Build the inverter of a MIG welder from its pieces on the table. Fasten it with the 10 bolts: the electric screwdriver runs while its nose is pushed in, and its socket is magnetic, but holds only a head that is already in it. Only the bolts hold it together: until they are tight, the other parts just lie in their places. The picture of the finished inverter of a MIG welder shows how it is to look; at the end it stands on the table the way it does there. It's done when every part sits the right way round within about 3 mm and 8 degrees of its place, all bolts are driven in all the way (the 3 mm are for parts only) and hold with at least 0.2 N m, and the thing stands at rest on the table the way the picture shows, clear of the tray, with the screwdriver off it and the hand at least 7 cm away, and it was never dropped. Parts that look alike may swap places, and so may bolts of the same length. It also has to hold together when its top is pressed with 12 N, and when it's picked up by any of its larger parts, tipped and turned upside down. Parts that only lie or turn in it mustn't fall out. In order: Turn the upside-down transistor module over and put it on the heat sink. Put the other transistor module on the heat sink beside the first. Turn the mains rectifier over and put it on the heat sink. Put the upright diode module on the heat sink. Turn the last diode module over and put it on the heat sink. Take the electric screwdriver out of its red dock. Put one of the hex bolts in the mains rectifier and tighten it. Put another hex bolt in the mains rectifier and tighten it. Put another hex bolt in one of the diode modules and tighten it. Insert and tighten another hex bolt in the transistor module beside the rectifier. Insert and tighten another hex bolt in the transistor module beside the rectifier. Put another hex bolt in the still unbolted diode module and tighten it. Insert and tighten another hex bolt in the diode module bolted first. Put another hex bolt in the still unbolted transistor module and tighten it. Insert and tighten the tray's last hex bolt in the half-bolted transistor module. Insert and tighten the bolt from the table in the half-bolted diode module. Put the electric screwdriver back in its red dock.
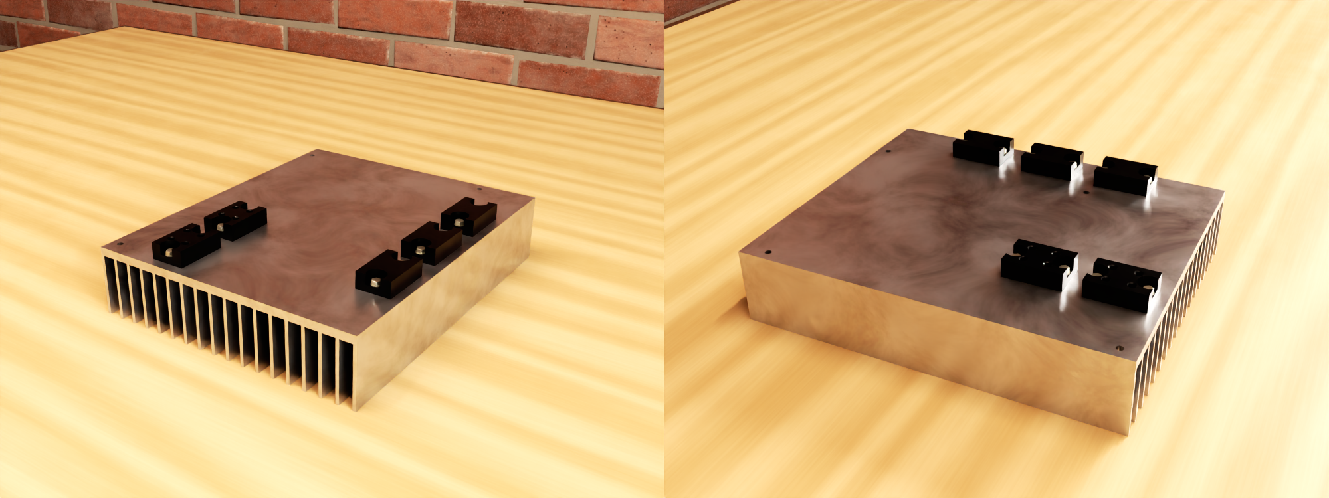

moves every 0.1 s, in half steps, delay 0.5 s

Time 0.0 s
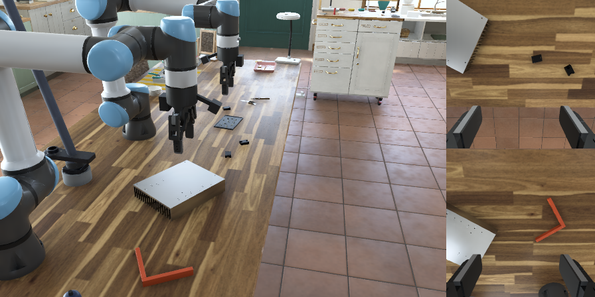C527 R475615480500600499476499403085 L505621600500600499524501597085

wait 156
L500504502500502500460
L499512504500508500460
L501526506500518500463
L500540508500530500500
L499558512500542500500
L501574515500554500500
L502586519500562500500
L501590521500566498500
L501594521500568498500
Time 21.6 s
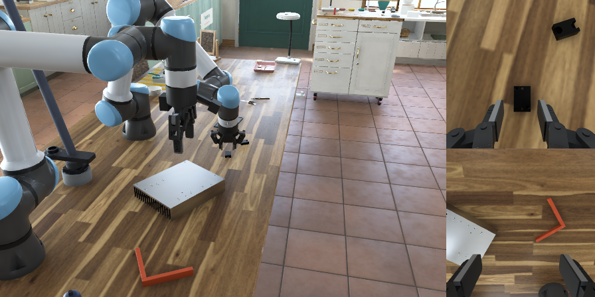C527 R475615480500600499476499403085 L506684611501588548600500499040

L500504500500500500474
hold
hold
hold
hold
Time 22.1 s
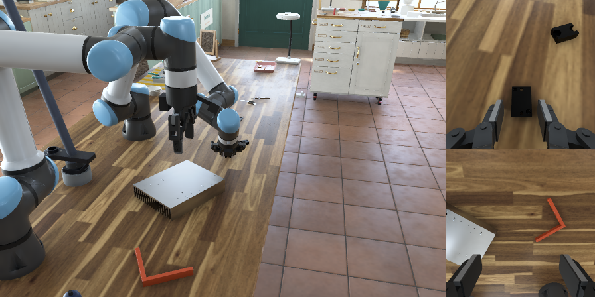C527 R475615480500600499476499403085 L506690611501577564600500499040

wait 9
R500500500500500500460
R499502504502504498460 L500492500
R500504508506508499460 L498482498498500500500
R498508516513516499480 L496468491491500502500
R496514526519524498500 L490456479483500504500
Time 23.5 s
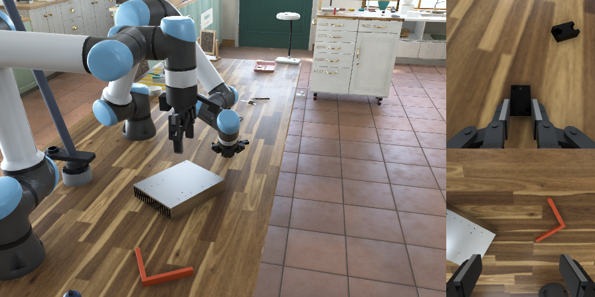C527 R475615480500600499476499403085 L506691611501577564600500499024

R494518536527534498500 L482446463465502509500
R492522543533542497500 L472440451448504511500
R493526550539546501500 L467440439438504513500
R492526552542548503500 L464444432433502514500
R492526552543548508500 L464446432431504513500
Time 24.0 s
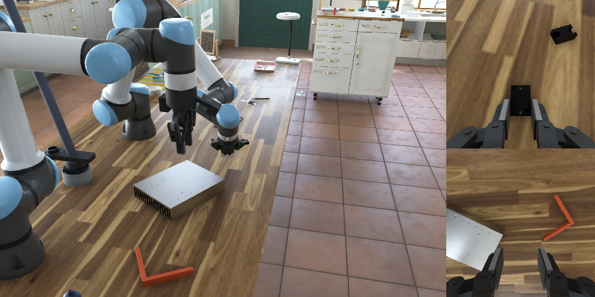C527 R474617483502600506467506406040 L506686609501580560600500498024

R492528554547548511500 L464444432429504513500
R492526552548544515500 L464448430429504513500
R494522552547542517500 L461448428429504513500
R496522552549542521500 L461448430428504510500
R494522554550540526500 L462446432426504508500
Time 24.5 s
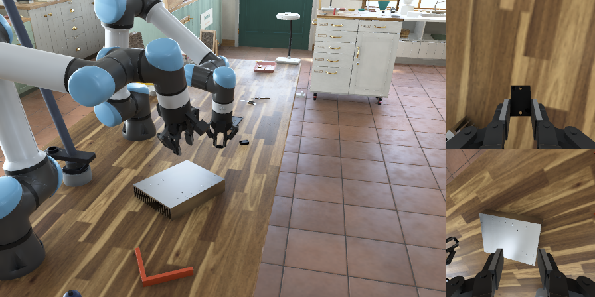C527 R472623495509593536433532433041 L497670594493599514599508492024

R494524554549536527500 L464444430428504508500
R496524554549532527500 L467442429428502508500
R496524552549528529500 L465444429431502507500
R495522550547524529500 L462448430435502506500
R496520546539518525500 L467462437450500505500
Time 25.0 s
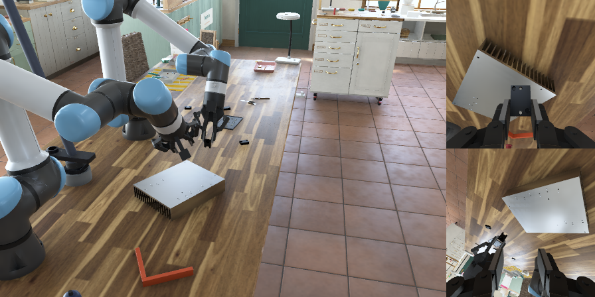C527 R471630510517572567409537483041 L487656575484587453598509482024

R496518544531512519500 L475476445464500504500
R498514534518506510500 L485488460479500501500
R499508522 L491494475
R499504512 L496498489
hold
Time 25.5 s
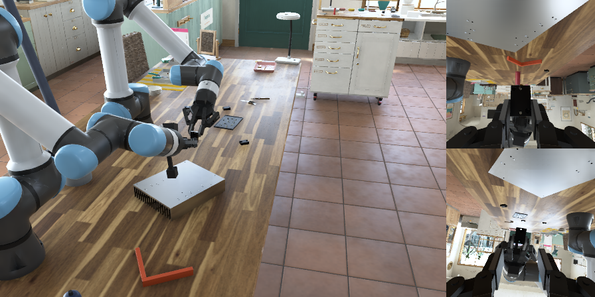C527 R470637524522544587402510519041 L477641556478545413597501476024

hold
hold
hold
hold
hold
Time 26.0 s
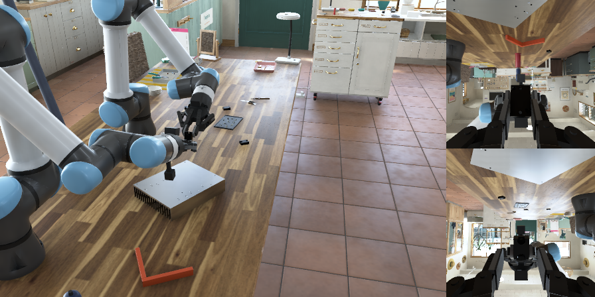C527 R469639531523536590403501524041 L473638548478534409597499476024

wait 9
R503500505
R503502513502502500500
R504504526
R507506534
R509508533
R508508528502502498500
R505508522
R503506513 L500500500
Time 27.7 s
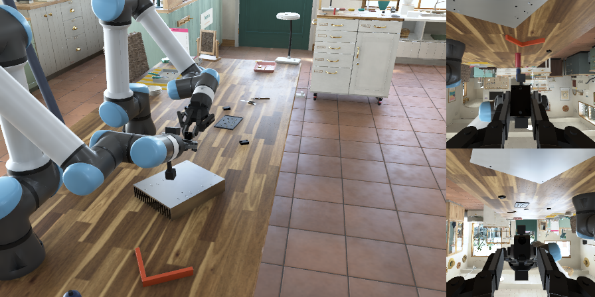C527 R470639532523536590403501525041 L473639548478534409597499476024

R503502507
hold
hold
R500500500500500500473
hold
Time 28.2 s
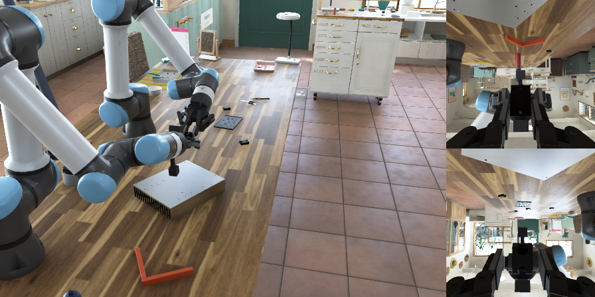C527 R472641541525535590403501526041 L473639548478534409597499476024

hold
L496500499500502502500
hold
hold
L497500497
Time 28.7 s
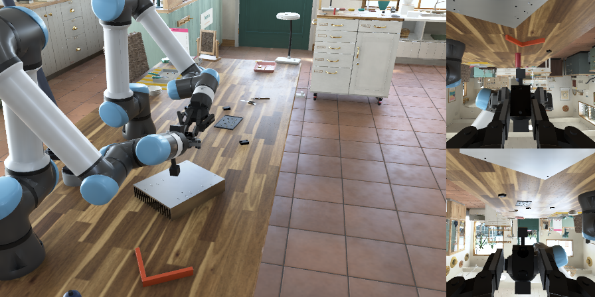C527 R472642542525535590403501526033 L473639548478534409597499476024

hold
hold
hold
hold
hold
hold
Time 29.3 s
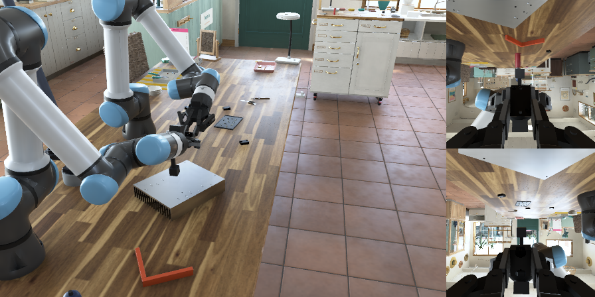C527 R472642542525535591403501526024 L474639548478534409597499476024

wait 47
L496500499500500500516
hold
hold
hold
hold
hold
L503498505
L506496512
R497498495 L508494526502502498500
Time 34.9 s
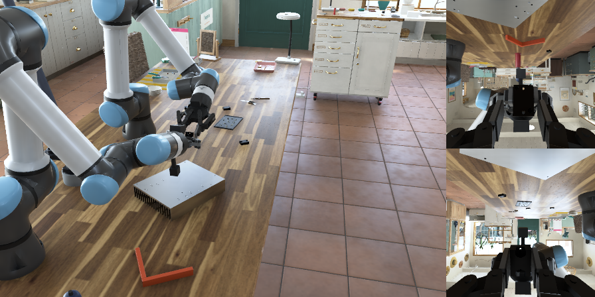C527 R472642542525535590403501526024 L473639548478534409597499476040

R494496488 L514492546503502497500
R495496485495496495500 L524498565508502490504
R499500485487492487500 L535512580517506479500
R503504488479490477500 L543524590525512473500
R506510493472486469500 L548532597532516468500
R509516498467480464500 L549538599535518465500
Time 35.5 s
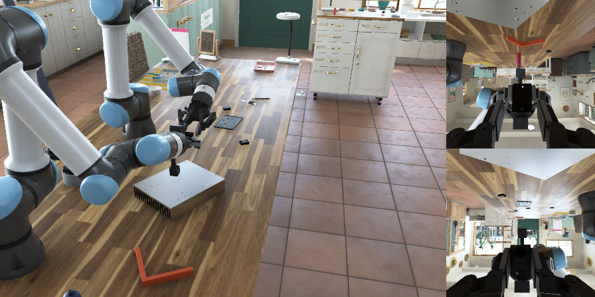C527 R472642541525535590403501526024 L474638551477534409597499476040

R512520503462474461500 L551542593535518465500
R513522505460470460500 L553546592536520467500
R516522504460468460500 L555546594538524468500
R514522503460464460500 L552544596538526470500
R514520503461462463500 L551542592537526471500
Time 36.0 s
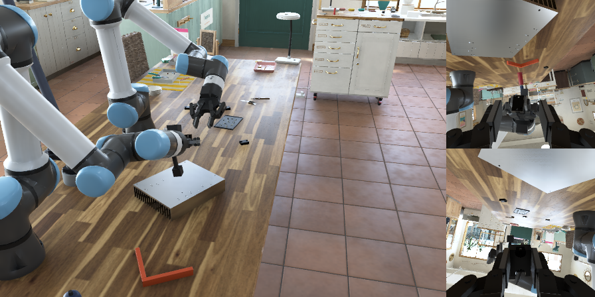C527 R472642538524543587403520516024 L485642573480552417593484467044

R511520505461460465500 L552544590537526473500
R511520505462458467500 L555544592539528474500
R511520505462454469500 L557544595538530476500
R513520505463452471500 L554542596540530478500
R514520503465452476500 L551542592539530482500
